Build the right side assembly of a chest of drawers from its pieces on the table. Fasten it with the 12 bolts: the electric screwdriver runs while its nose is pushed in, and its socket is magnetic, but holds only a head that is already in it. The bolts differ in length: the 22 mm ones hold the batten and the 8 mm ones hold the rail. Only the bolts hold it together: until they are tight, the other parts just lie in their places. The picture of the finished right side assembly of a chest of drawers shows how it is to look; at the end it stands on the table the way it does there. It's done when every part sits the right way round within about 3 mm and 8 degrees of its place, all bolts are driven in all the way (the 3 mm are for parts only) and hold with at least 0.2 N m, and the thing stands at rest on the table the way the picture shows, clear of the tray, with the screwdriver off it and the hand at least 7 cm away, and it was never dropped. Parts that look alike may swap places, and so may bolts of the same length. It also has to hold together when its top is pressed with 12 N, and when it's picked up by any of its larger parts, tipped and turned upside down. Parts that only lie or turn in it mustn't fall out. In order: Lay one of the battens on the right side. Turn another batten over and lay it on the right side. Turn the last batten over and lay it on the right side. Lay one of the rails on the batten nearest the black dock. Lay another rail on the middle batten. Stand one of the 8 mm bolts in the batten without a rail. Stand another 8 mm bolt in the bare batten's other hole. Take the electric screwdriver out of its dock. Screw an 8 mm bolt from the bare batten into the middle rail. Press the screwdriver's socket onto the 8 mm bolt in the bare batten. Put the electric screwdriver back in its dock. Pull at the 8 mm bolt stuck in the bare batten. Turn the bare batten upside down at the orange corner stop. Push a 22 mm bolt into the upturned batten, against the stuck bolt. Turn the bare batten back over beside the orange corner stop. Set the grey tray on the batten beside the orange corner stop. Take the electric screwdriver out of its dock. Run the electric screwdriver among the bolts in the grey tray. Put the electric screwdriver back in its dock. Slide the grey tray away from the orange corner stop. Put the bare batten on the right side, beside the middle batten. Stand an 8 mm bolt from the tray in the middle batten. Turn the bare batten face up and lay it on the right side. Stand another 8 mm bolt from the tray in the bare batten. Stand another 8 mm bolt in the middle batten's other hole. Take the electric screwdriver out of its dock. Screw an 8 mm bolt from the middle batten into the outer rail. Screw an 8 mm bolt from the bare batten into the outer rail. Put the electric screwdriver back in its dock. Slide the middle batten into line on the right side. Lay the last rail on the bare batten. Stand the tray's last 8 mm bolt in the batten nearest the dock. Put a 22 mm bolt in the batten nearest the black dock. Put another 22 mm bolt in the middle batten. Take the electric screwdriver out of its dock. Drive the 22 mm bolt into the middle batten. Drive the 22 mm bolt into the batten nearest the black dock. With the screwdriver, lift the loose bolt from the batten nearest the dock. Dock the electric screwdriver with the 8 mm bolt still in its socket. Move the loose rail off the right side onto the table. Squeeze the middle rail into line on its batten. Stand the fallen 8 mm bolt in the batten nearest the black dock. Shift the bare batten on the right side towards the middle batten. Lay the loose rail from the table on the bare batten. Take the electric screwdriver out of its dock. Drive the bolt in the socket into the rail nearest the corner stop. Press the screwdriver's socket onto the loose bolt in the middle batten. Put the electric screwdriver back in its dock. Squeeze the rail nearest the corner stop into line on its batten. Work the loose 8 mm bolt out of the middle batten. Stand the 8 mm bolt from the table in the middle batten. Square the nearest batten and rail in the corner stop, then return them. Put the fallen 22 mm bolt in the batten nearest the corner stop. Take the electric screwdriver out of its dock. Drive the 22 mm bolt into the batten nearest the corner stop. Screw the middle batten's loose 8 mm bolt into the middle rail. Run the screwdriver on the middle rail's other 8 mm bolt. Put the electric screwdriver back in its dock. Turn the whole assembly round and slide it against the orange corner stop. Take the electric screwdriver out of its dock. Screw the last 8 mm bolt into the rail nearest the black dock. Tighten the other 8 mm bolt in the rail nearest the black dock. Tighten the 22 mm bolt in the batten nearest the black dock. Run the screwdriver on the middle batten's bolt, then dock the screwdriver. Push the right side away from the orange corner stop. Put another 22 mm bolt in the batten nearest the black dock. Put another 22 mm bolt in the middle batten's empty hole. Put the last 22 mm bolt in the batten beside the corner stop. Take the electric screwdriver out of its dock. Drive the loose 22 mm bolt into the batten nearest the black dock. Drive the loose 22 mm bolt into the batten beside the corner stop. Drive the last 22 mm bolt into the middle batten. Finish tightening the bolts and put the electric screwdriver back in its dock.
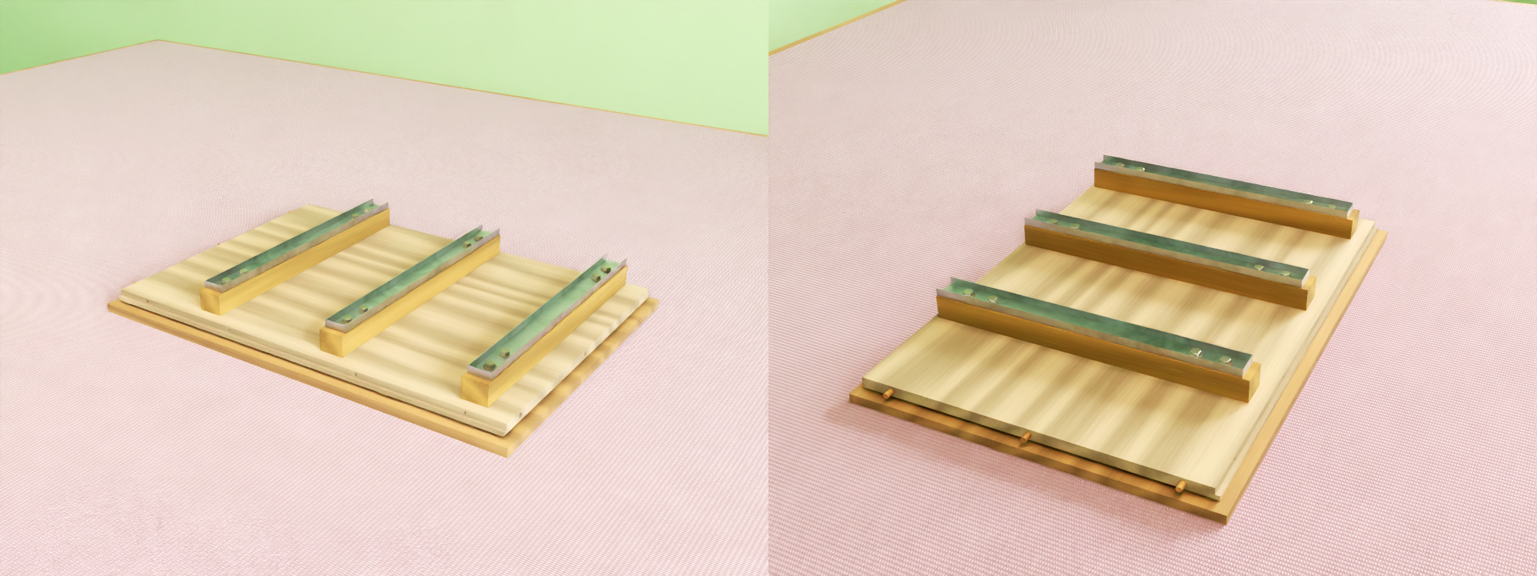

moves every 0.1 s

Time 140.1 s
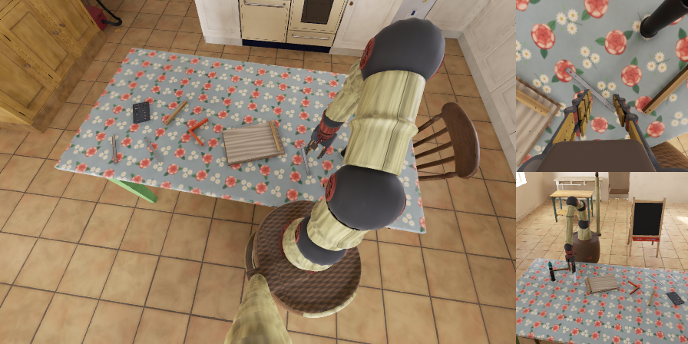C566 R573718370500600501577501436045e559556323

R541498462499523499500
R540498464499522499500
R540498466500522499500
R541498467500522499500
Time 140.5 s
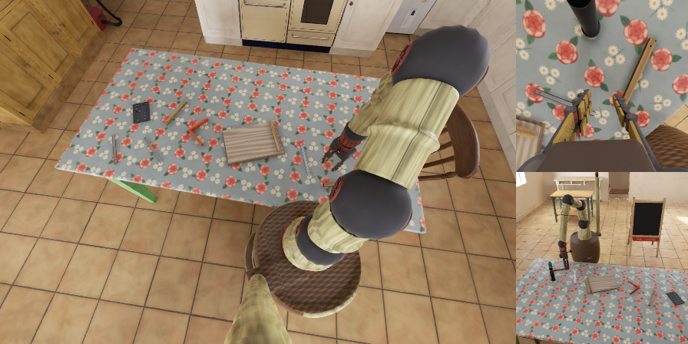C566 R588718357500600501555501416045e569554315

R540499468499521499500
R534502472499519499500
R527505477499515499500
R518507484499510499500
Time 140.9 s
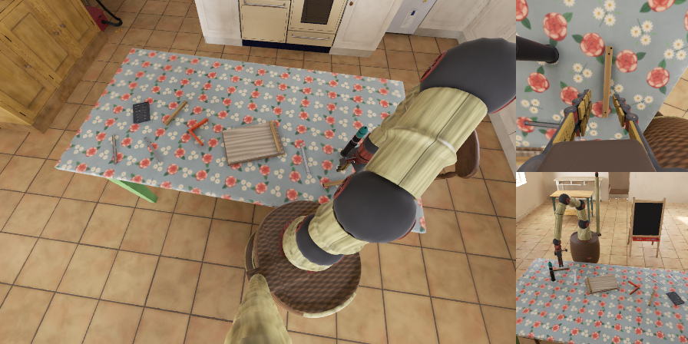C566 R605719343500600501525501403045e578554310

R511508490499506499500
R505508495
R502505498500501499500
R500501500
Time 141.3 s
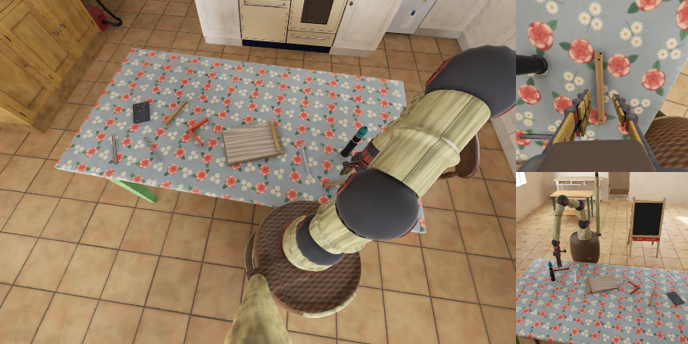C566 R608723341500600500519500402045e581557310

hold
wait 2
R500499499
hold
hold
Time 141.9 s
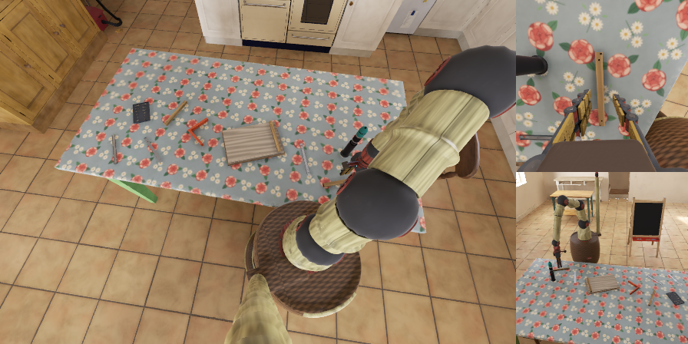C566 R608723341501600501519500402045e581557311

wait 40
R499498499500500500490
R499500499
R499502500
R499506500
R499510500
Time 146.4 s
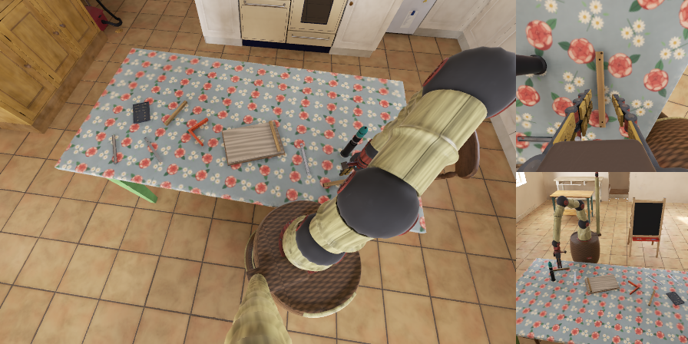C566 R608725341501600500519500402043e582558312

R499513500500500500486
R499514500
R498514500
R499511499
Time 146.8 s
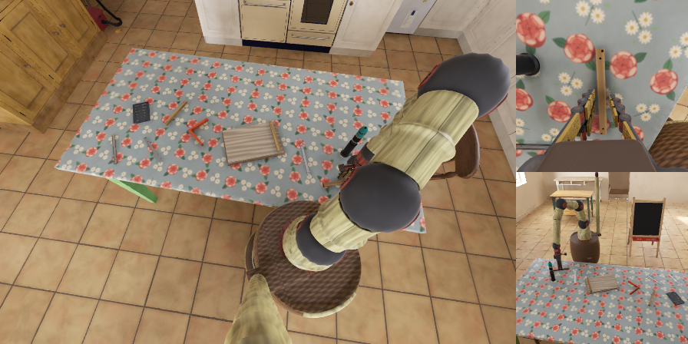C566 R608732342500600500519500402029e584563315

R499508499
R499506499
R499504499
R500502499
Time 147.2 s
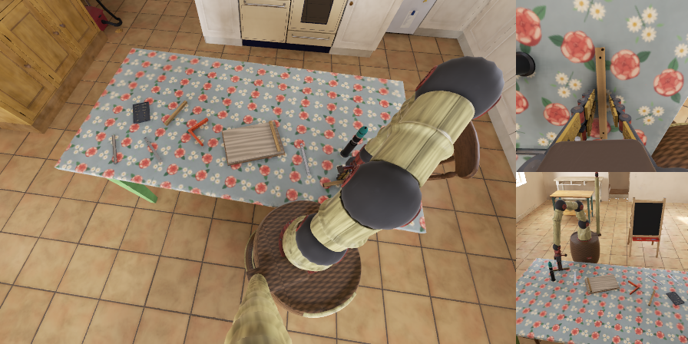C566 R607735342501600500519500402029e586566317

R500501499
hold
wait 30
R499498498500500500471
hold
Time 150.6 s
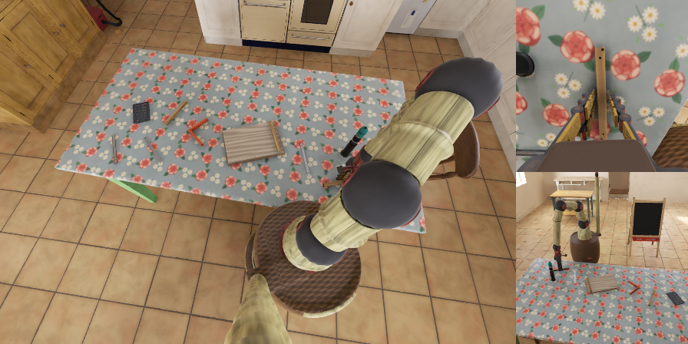C566 R608735342501600500519500402029e586566317

hold
hold
hold
R500499499
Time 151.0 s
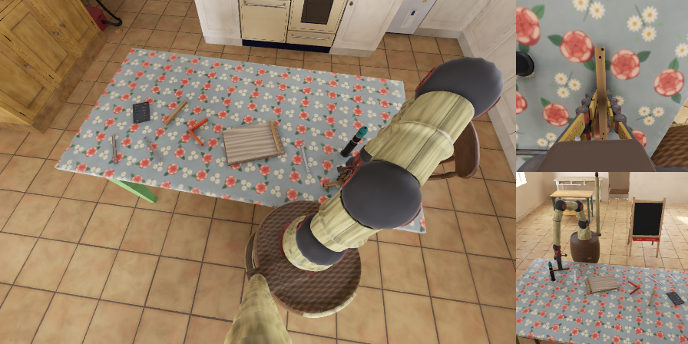C566 R607735342501600500519500402017e586566317

hold
hold
hold
hold
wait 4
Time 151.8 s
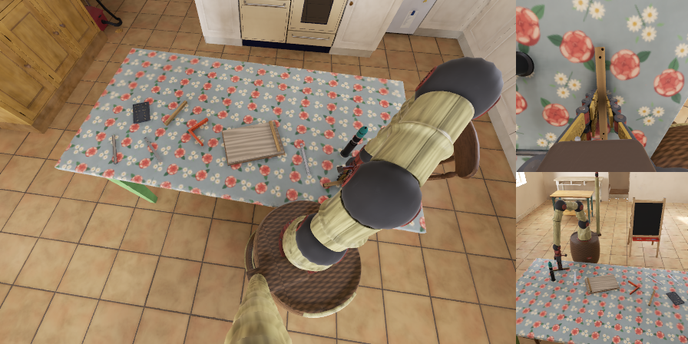C566 R608735342501600500519500402016e586566317

R500496500
R500491500
R499482499
R499474499
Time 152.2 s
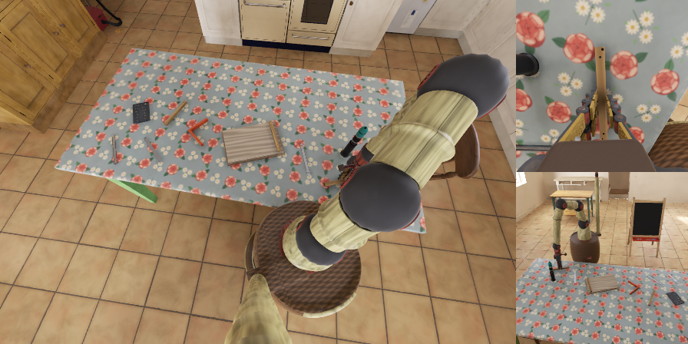C566 R607731342501600500519500402016e584564315

R500470499
R500469499
R500475499
R500482500
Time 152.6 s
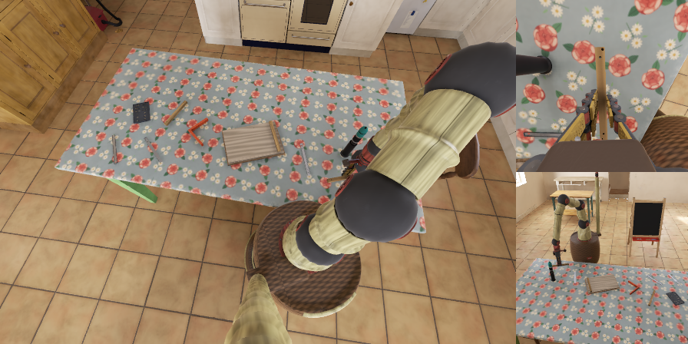C566 R608719342501600500519500402016e580555310

R499490499500500500500
hold
hold
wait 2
B501501500
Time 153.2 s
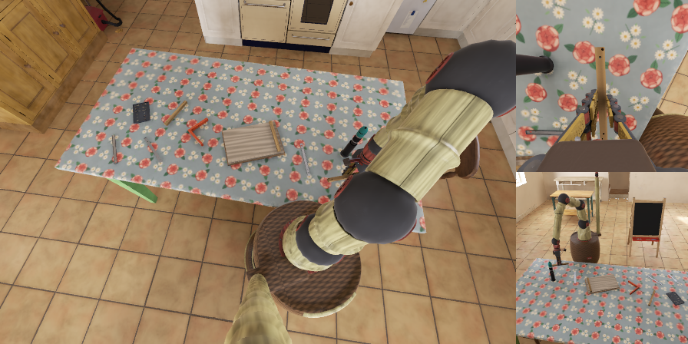C566 R608718342501600500519500402016e579554308

B503505500
B505511500
B509518500
B512524500
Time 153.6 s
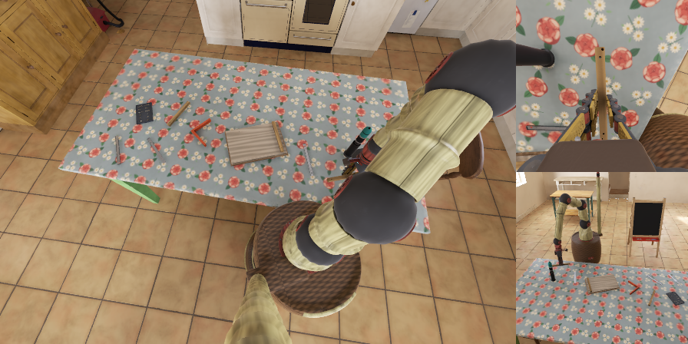C566 R607718342501600500519500402016e577554309

B516530499
B519536499
B521541500
B523546500
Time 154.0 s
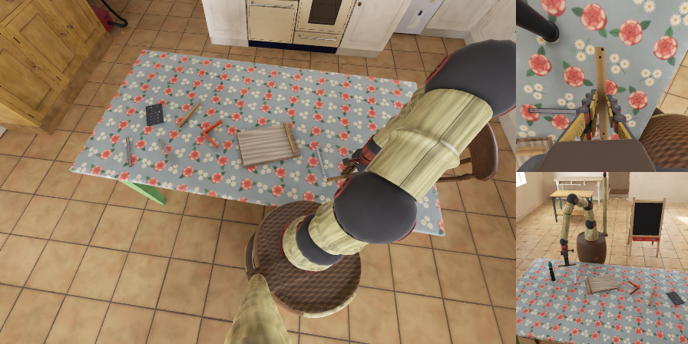C566 R607718342501600500519500402016e580554308

B526551499
B528555499
B530558499
B531561499
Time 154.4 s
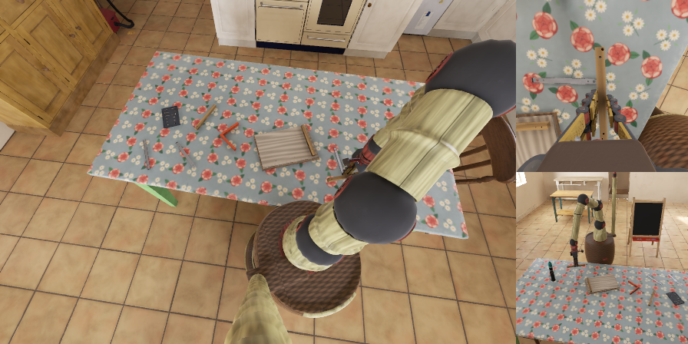C566 R607718342501600500519500402016e582554308

B532563499
B533565500
B534566500
B534566499
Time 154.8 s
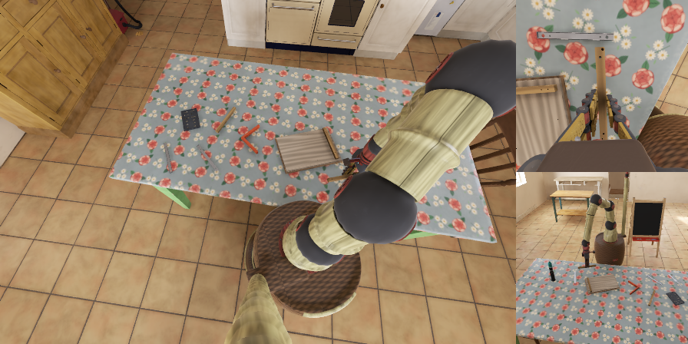C566 R608718342501600500519500402016e582554308

B534565499
B533564499
B532563499
B531561499
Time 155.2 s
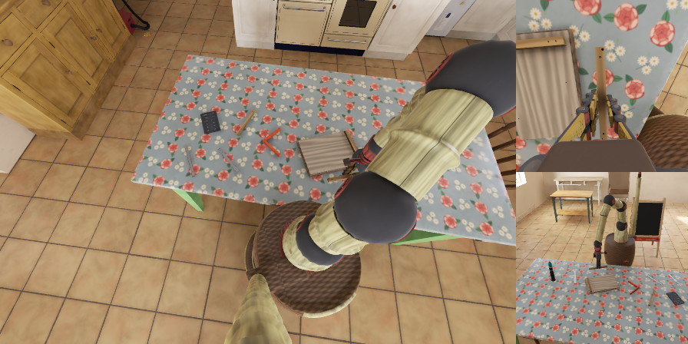C566 R608718342501600500519500402016e579554308

B530557499
B528554500
B526550500
B523546499
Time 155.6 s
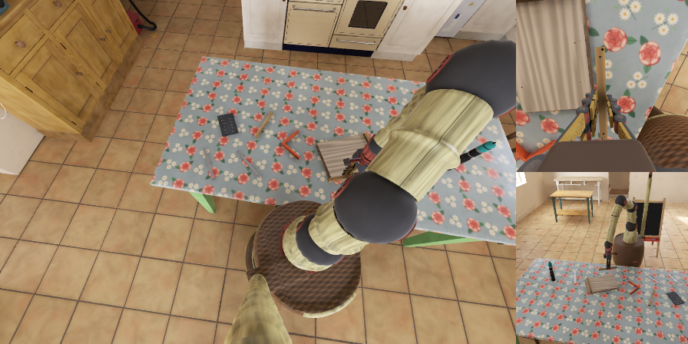C566 R608718342501600500519500402016e579554308

B521540499
B518535500
B515529500
B512524499
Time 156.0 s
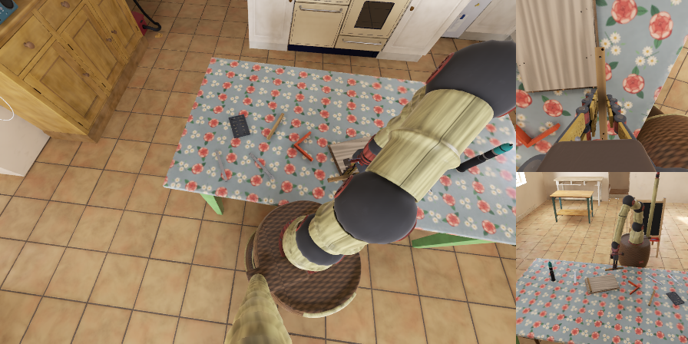C566 R608718342501600500519500402016e581554308

B509517499
B505511500
hold
hold
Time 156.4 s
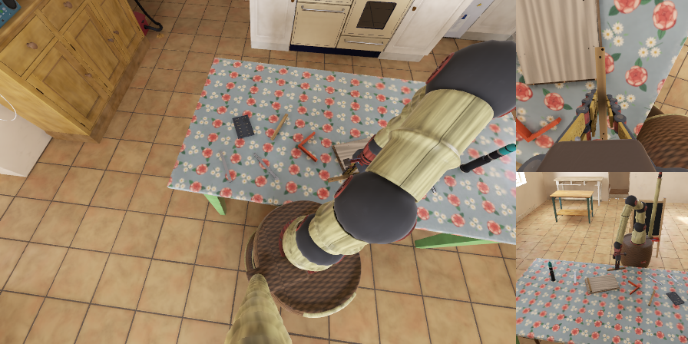C566 R608718342501600500519500402016e580554308

hold
hold
hold
hold
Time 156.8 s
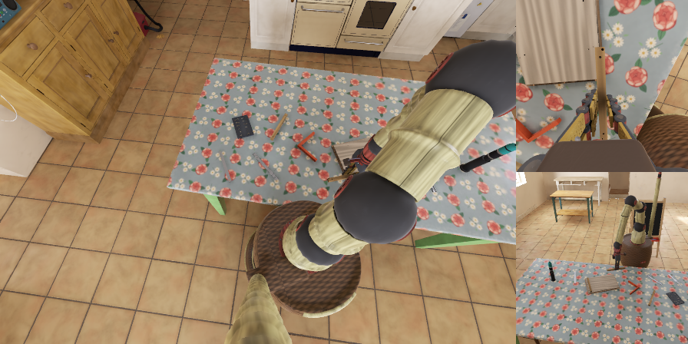C566 R608718342501600500519500402016e578554308

hold
hold
hold
hold
hold
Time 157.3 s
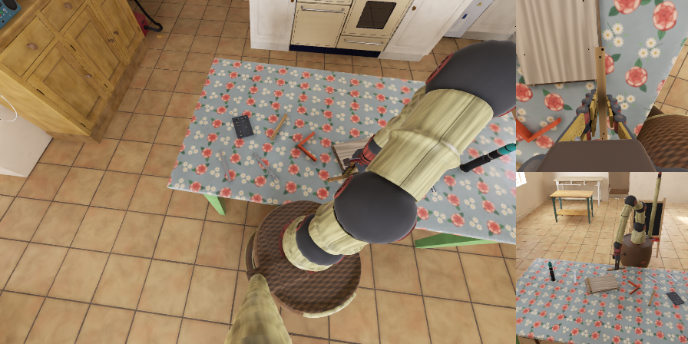C566 R608718342501600500519500402016e579554308

hold
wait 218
R499496499
R499494499
R497491502502497500500
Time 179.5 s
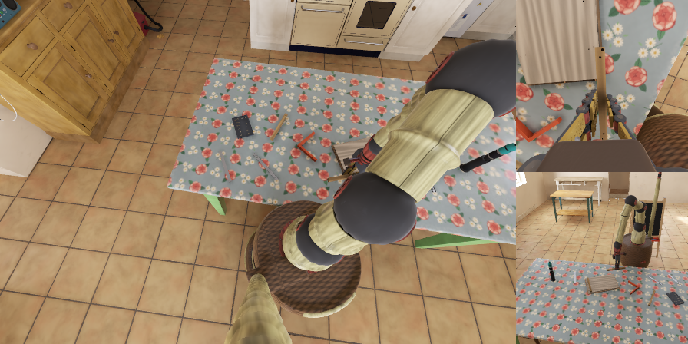C566 R608717342501600501519500402016e578553308

R495490505505494501500
R490490510508490503500
R486492516512486504500e491503485
R484496521515482506500e489512480
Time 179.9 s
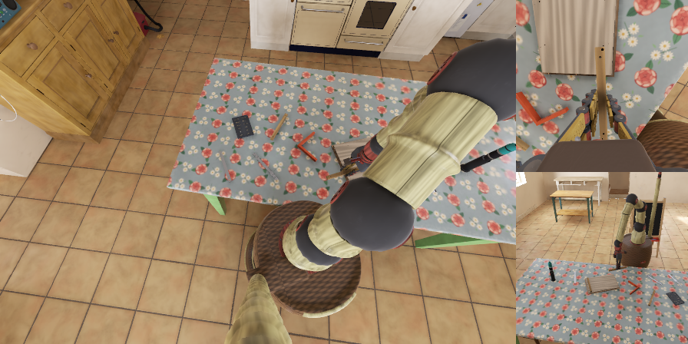C566 R604713347498599511533511406016e575550304

R482499522516480508500
R482499526517479510500
R482501529518478511500
R482504529517477513500
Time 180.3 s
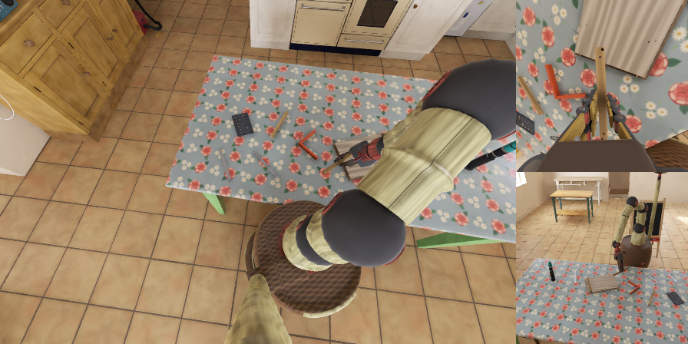C566 R597710358478593529556536425016e575555300

R482503530516477514500
R481502529515477515500
R479503528514477516500
R479503528512478517500
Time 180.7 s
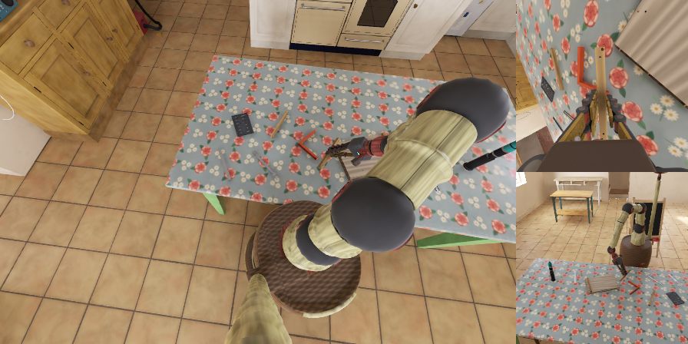C566 R589712369453581534566558452016e585568308

R480503529510478518500e526548535
R481503529509478519500
R482504527507479519500
R484503526505481517500e514555537
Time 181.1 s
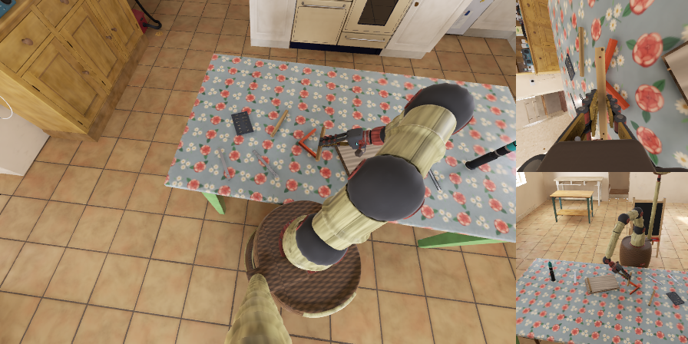C566 R581711382424561523558579482016e594585323

R484509522503483515500
R485513517502487512500
R491515512502492508500
R495518505501496505500
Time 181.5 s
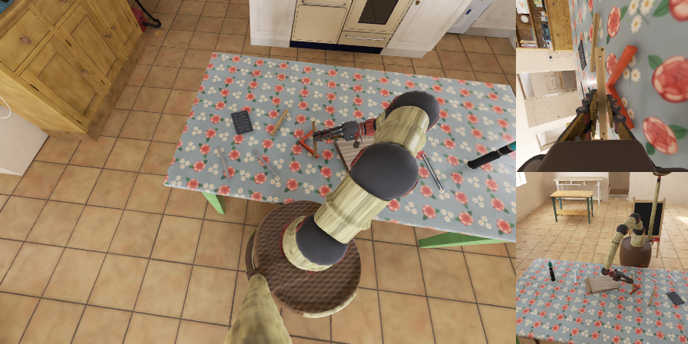C567 R575715391410543505543590498016e596603335

R497517501
R498514500
R499509499
R499505498
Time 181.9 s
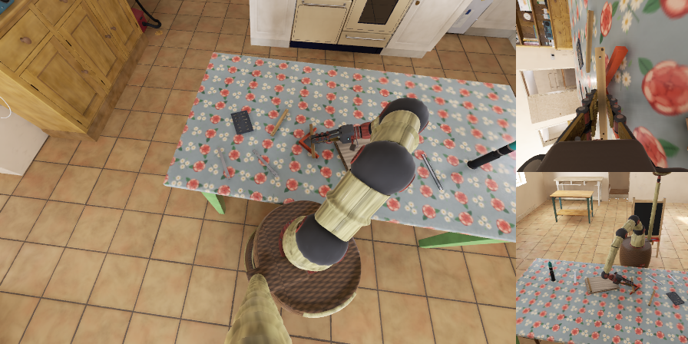C566 R574721392409541504541591498016e597610337

hold
R500499499500499500500
hold
R499499499
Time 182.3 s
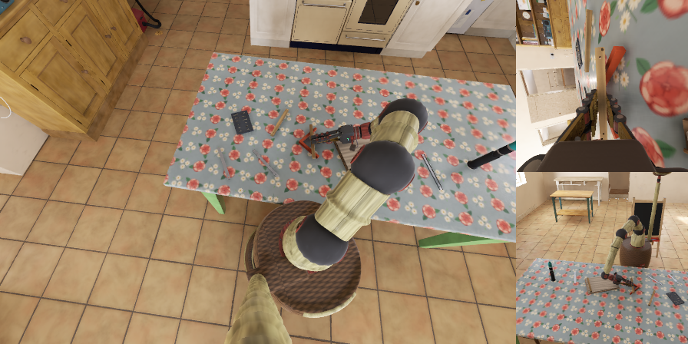C566 R574722392409541503541591498016e598611338

hold
hold
R500499499
R500500499
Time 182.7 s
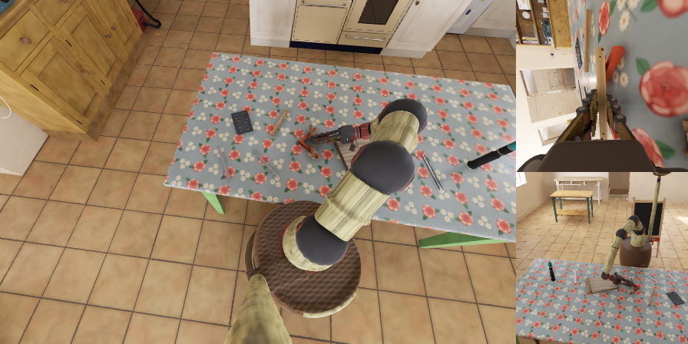C566 R574722392409541503541591498016e598611338

R499501499
R499498499
hold
hold
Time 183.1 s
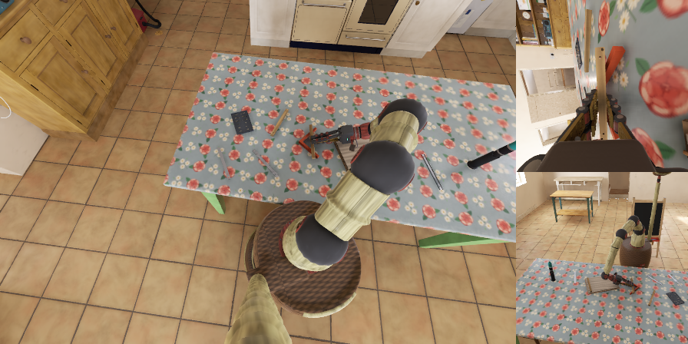C566 R574722392409541503541591498016e598611338

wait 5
R499500499
hold
R499500499500500500515
hold
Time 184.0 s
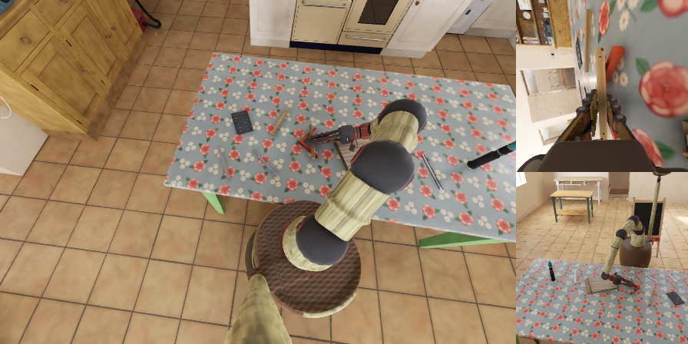C566 R574722392409541503541591498016e598611338

hold
hold
hold
hold
